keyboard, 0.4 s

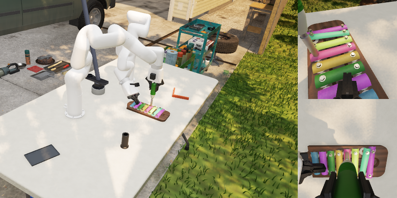R 138 835 1637, 2 100 3, 90 -1 -43, 36. L 33 961 1641, 58 56 -59, -71 -1 -70, 0. Camera 1010, 6 49 87, 99 -12 0

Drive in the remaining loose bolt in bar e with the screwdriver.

R> x10
